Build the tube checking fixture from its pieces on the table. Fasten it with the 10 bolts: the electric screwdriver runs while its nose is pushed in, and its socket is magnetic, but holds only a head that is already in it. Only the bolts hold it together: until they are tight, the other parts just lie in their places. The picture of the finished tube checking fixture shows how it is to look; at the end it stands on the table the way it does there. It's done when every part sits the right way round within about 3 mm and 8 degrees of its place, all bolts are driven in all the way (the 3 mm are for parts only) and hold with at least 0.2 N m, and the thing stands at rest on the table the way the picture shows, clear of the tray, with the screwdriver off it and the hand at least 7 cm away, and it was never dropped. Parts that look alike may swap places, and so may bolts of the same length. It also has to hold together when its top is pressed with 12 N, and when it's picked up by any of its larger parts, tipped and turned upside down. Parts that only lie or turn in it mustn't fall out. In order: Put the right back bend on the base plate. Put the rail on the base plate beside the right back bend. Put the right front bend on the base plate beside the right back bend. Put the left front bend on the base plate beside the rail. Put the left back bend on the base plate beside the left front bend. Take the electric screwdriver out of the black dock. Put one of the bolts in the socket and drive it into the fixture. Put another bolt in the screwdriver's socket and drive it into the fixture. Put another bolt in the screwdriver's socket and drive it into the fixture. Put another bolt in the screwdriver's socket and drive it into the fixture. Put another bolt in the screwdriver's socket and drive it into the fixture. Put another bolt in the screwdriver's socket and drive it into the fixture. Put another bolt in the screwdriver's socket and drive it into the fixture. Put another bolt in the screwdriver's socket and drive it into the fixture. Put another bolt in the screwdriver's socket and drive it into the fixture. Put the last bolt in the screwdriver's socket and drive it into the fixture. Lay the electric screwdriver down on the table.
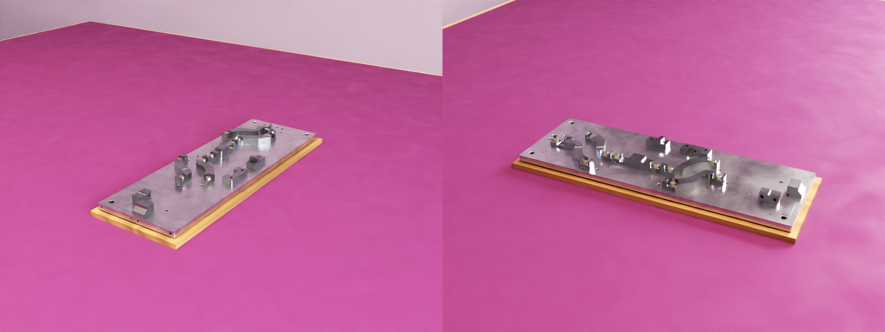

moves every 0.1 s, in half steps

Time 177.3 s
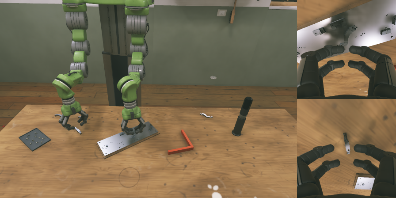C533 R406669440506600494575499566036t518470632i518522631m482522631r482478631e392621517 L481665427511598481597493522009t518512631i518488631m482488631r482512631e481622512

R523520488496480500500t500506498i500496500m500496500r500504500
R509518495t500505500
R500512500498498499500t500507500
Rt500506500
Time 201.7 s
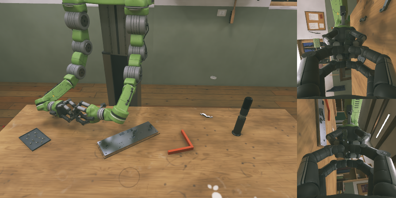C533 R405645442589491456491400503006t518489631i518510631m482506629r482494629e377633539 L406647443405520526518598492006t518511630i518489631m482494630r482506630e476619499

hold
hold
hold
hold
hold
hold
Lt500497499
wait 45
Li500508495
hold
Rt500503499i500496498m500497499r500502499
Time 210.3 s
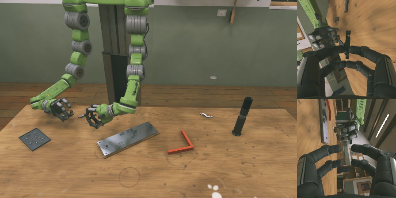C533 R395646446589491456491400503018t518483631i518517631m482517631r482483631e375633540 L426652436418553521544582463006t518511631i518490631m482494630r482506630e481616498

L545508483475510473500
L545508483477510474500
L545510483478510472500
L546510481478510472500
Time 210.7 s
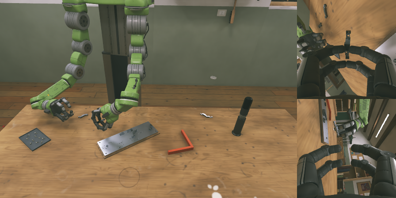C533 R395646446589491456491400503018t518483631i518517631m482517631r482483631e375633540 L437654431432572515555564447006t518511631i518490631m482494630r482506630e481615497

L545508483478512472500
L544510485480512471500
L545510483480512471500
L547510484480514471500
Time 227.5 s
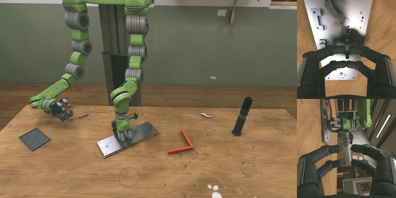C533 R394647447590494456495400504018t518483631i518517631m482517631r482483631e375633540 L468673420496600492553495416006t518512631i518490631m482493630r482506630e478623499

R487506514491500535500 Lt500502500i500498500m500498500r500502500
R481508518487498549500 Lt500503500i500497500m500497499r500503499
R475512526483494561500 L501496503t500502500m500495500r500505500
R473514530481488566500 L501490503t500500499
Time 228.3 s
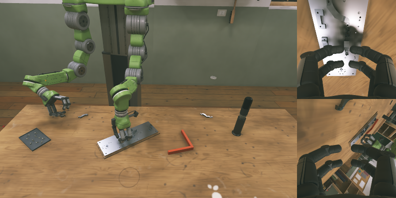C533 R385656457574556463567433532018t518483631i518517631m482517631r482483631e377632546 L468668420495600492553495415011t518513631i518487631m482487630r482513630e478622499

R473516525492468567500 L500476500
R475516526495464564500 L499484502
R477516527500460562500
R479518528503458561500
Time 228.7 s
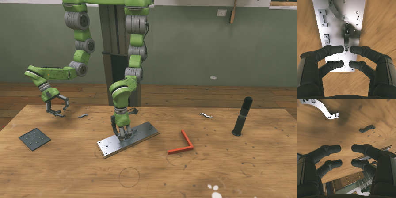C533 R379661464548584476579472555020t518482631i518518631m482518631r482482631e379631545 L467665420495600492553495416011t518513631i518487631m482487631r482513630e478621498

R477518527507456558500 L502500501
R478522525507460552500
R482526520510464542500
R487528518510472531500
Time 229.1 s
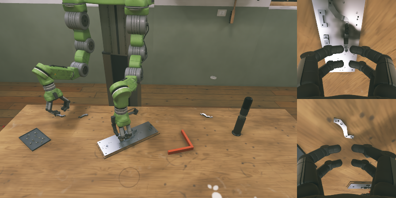C533 R373668470517598489565497576020t518482631i518518631m482518631r482482631e381632544 L468665419495600492553495415011t518513631i518487631m482487631r482513630e478621498

R492526512508482521500
R497522507505490513500
R500516504
R501508503
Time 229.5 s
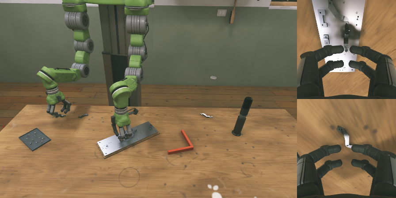C533 R371673472507600494557500582020t518482631i518518631m482518631r482482631e383633545 L468665419495600492553495416011t518513631i518487631m482487631r482513630e478621498

hold
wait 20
Rt500501500i500499500m500499500r500501500
R499502502t500502499i500497498m500497499r500502499
R498510504t500504498i500494497m500494498r500506498
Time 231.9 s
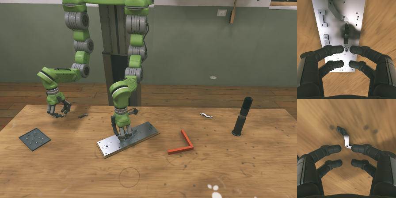C533 R371673472507600494558500582018t518483631i518517631m482517631r482483630e383634545 L468665419495600492553495416011t518513631i518487631m482487631r482513630e478621498

R500516504t500505498i500493497m500494497r500506497
R500520504t500500501i500501501m500501501r500500501
R499516502i500503502
R501512503
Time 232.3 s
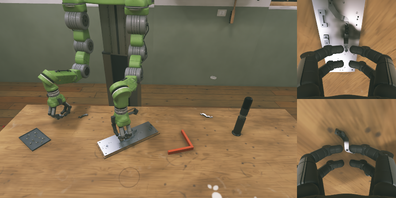C533 R371677472508600494558500582013t518485630i518514630m482515630r482486630e383635546 L468665419495600492553495416011t518513631i518487631m482487631r482513630e478621498

hold
R501502503
hold
hold
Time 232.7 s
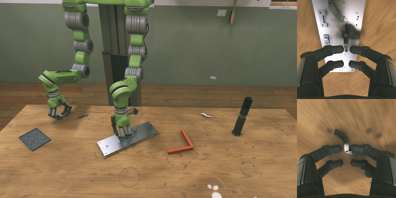C533 R371678472507600494558501582016t518484631i518516631m482516631r482485631e383635546 L468665419495600492553495416011t518513631i518487631m482487631r482513630e478621498

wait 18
Rt500503500i500498500m500497500r500502500
R499500502t500506500i500495500m500495500r500505500
Rm500495500
Rt500505500i500495500m500494500r500505500
Rt500504500i500495500m500494500r500505500
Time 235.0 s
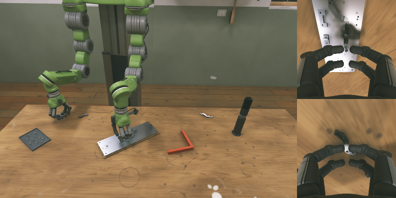C533 R371678472507600494558501582006t518490631i518512631m482511631r482489631e383635546 L468665419495600492553495416011t518513631i518487631m482487631r482513630e478621498

Rt500499500i500499500m500494500r500505500
Rt500498499m500495499r500505499
Rt500501498i500496498m500498498r500502498
Rt500504497i500493496m500496496r500504496
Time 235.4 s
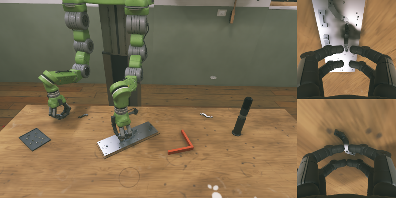C533 R371678472507600494558501582006t518489631i518511631m482506631r482493631e383635546 L468665419495600492553495416011t518513631i518487631m482487631r482513630e478621498

Rr500504497
Ri500494497
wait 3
R502496501
R502492501
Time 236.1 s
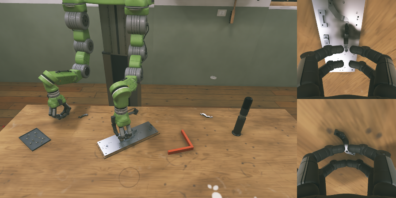C533 R371678472507600494558501582004t518490630i518510631m482506629r482494629e383635546 L468665419495600492553495416011t518513631i518487631m482487631r482513630e478621498

R499490502t500504498i500494497m500496498
R499486502i500493497r500504498
R499484502
R501484503i500493496
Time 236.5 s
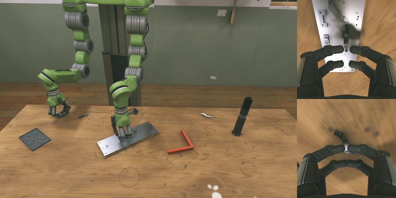C533 R371675472507600494558501582004t518490631i518510631m482506629r482494629e383634546 L468665419495600492553495416011t518513631i518487631m482487631r482513630e478621498

R501488503
R500490500
R499494502
R499496502
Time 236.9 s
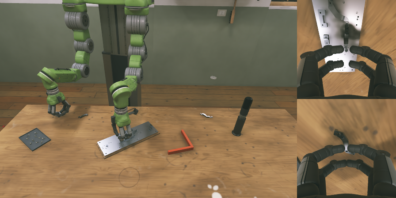C533 R371674472507600494558501582004t518490631i518510631m482506629r482494629e383634545 L468665419495600492553495416011t518513631i518487631m482487631r482513630e478621498

hold
hold
hold
R499498502
hold
hold
hold
hold
hold
hold
hold
hold
hold
hold
hold
hold
hold
hold
hold
Rt500505497
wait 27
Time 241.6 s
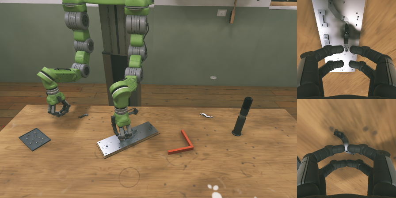C533 R371673472507600494558500582004t518490631i518510631m482506629r482494629e383634545 L468665419495600492553495416011t518513631i518487631m482487631r482513630e478621498

R502496501 L498496504500496500500
R502492501 L498494505501492503500
R502488501 L494494508503488508500
R502486501501502498500 L491496511504484511500
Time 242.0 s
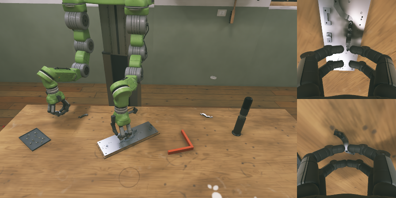C533 R371672472508600494558500582004t518490631i518510631m482506629r482494629e383633545 L466665421492599493559499420011t518513631i518487631m482487631r482513630e478620498

R502484501501504498500 L485494513507478514500
R502482501502508496500 L481490513508474517500t500501500i500499500m500499500r500501500
R504482500501512494500 L481490513510472518500
R507480499500516491500 L482490516512470517500
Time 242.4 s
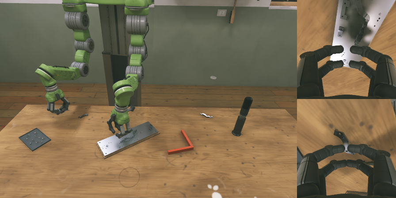C533 R372668471511599494563498577004t518490631i518510631m482506629r482494629e382631544 L462663423482598496574511433012t518514631i518486631m482486631r482514630e479619499

R508482497501518489500 L484490517512470517500e504496500
R509482495501522487500e497474497 L484490515512470517500m500499500r500501500
R511484496504526486500 L484492515514470517500e506494501
R512488497503530484500 L483492514514472517500
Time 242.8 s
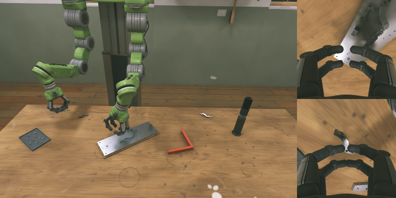C533 R375664470519598494576489565004t518490631i518510631m482506629r482494629e381627543 L458661426470595500584526453012t518514631i518486631m482486631r482514630e480617500

R514492498503530484500 L484494515517472516500
R513490495504530482500 L484490515517472516500i500499500
R513490495506532483500 L482492516518472515500
R513492495508532482500 L482492516518472515500
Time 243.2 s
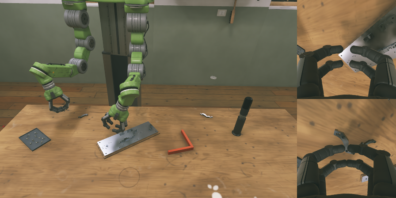C533 R378662468530595492587477544004t518490631i518510631m482506629r482494629e381625543 L453660429459591504588541476013t518514631i518485631m482485631r482515631e481616501

R513492495508530482500 L482492516519474515500
R513492495508530482500 L483490514519474515500t500501500m500499500r500501500
R513494495508530482500 L483490514520474514500
R513492495509530480500 L482492516522474514500
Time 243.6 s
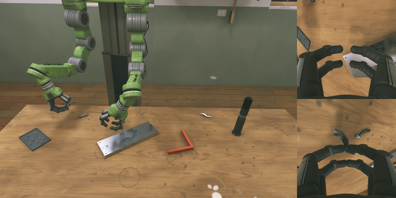C533 R382661466541591490590462522004t518490631i518510631m482506629r482494629e380623543 L449658432448585508585552501014t518515631i518485631m482485631r482515631e482614502

R513492495511528481500 L482492516522476514500
R513492495513528482500 L482492516523476513500i500499500
R512494497513528482500 L482492516525476513500
R514492498513528482500 L482490516525476513500
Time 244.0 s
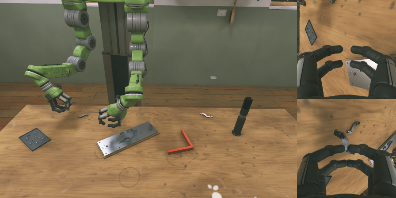C533 R385659464551585489586448498004t518490631i518510631m482506629r482494629e379621542 L444656435438578511577558526015t518515631i518485631m482485631r482515631e483613503

R515492496514528480500 L484492517525478512500
R515492496515526481500 L482494516525478512500t500501500m500499500r500501500
R513492495515526481500 L483494514527480512500
R514492493515526481500 L483492514527480512500
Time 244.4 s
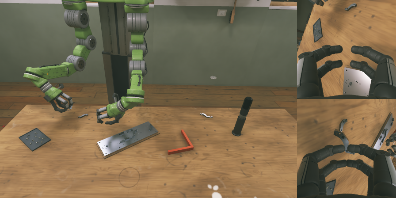C533 R388657462561578488575438475004t518490631i518510631m482506629r482494629e378620542 L440654438429569515566557549016t518516631i518484631m482484631r482516631e483612504

R514494493518526480500 L482492516528480511500
R511492494518524480500 L482492516530482511500i500499500
R512490497518524480500 L482490516530482511500
R514492498520522480500 L482490516528482511500
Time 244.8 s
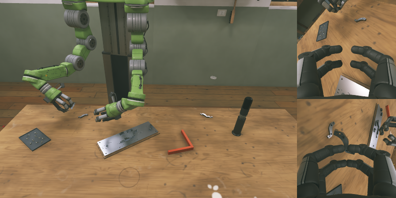C533 R391655460570571487558434453004t518490631i518510631m482506629r482494629e377618541 L435652441421559518553548570017t518516631i518484631m482484631r482516631e483611505

R515494496520522480500 L482492516530484511500
R513494495520522480500 L483494514531484510500t500501500m500499500r500501500
R513494495523522480500 L483492512531486510500
R513492495523520480500 L483492514533486510500
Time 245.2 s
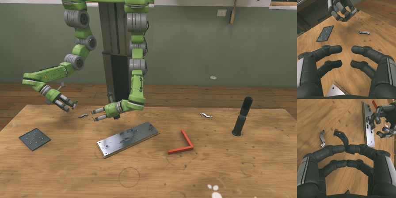C533 R394654459577562486539436434004t518490631i518510631m482506629r482494629e377617540 L431650444415548521540534585018t518517631i518483631m482483631r482517631e483610506

R513492495523520480500 L482492516533486510500
R515494496523520480500 L481492518533488510500i500499500
R515494496523518480500 L479492517533490510500
R513494495523516480500 L480492515533490509500
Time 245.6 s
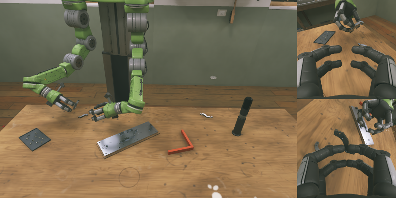C533 R397652457584552485520445419004t518490631i518510631m482506629r482494629e376616539 L426648447410536524530514594019t518517631i518483631m482483631r482517631e483610507

R513494495524516480500 L483492514533490509500
R515494496525516479500 L483494514533492509500t500501500m500499500r500501500
R516494494525516479500 L480494515533494509500
R514494493527514479500 L480492515533494509500
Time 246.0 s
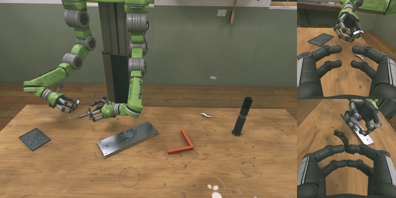C533 R400652455589542484502461408004t518490631i518510631m482506629r482494629e376615538 L422646449406523526524491597020t518518631i518483631m482482631r482518631e482609506

R515492496527512479500 L478494514530494507500
R517494497527512479500 L475498515523496506500
R515494496527512479500 L474498514517498506500e493512506
R513492495527512479500 L476498513512500503500
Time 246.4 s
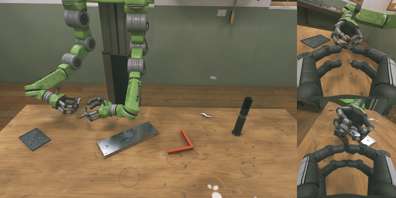C533 R403651454594531484489482402004t518490631i518510631m482506629r482494629e375615536 L417646452405515527523476594020t518518631i518483631m482482631r482518631e481611507

R515492496527510479500 L481498509
R515492496527508479500 L487500505
R514494498527508479500
R514494498524508480500 L498500504
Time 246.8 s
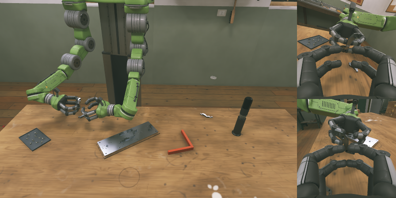C533 R406649453596520483482505402004t518490631i518510631m482506629r482494629e375614534 L414646452405514527523475594020t518518631i518483631m482482631r482518631e480611508

R512494499521506483500
R510494498517504486500 L501498503
R507496499516502490500
R507498499513502491500
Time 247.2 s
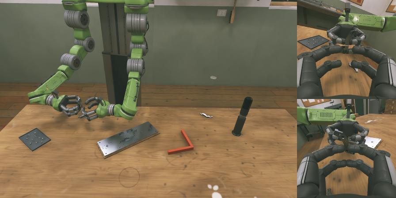C533 R408649452598513483481520404004t518490631i518510631m482506629r482494629e375614533 L414646452405514527523475594020t518518631i518483631m482482631r482518631e480611508

R507498499510502493500
R504498500506500496500
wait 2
R501498503
hold
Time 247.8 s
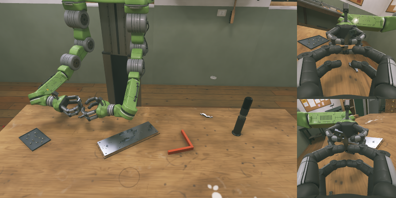C533 R408648452598511483481524405004t518490631i518510631m482506629r482494629e375614532 L414646452405514527523475594020t518518631i518483631m482482631r482518631e480611508

hold
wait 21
L499500502500498500500t500499499i500502499m500501499r500499499
L494500504t500497499i500505498m500505498r500495498
L489500506499498497500t500496498i500506497m500506497r500494497
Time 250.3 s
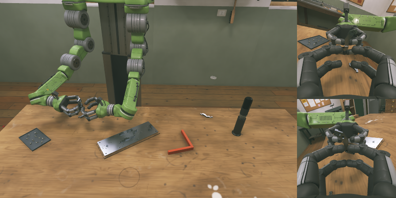C533 R409648452598511483481524405004t518490631i518510631m482506629r482494629e375614532 L413646453405514526522475594016t518516630i518485630m482484630r482516630e480611509

L486500507t500496498i500506497m500506497
L484500506499498497500t500500501i500498501m500499501r500501501
L487500505498498499500
L489500504
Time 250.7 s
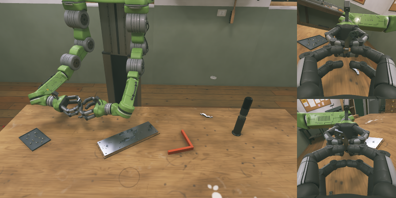C533 R408648452598511483481524405004t518490631i518510631m482506629r482494629e375614532 L410646453404516525520475595014t518515630i518485630m482485630r482515630e479612510

L492500503
L495500502
L497498503
hold
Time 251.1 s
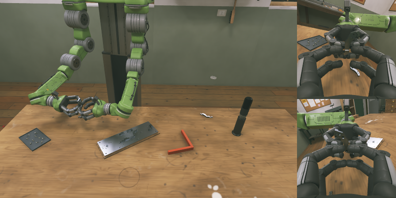C533 R408648452598511483481524405004t518490631i518510631m482506629r482494629e375614532 L409646453404516525520475595015t518516631i518484631m482485630r482515630e479612511

hold
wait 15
Lt500495500i500504500m500504500r500496500
Li500505500
Lt500495500i500505500m500505500r500496500
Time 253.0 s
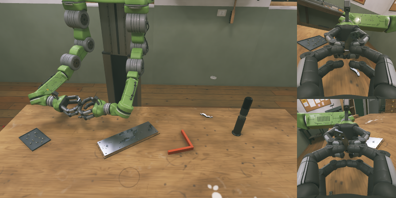C533 R408648452598511483481524405004t518490631i518510631m482506629r482494629e375614532 L409646453404516525520475595008t518512631i518488631m482487630r482513630e479612511

Lt500496500i500505500m500505500r500496500
Lt500502500i500505500m500505501r500496501
Li500501500r500496501
Li500500499m500505500r500495500
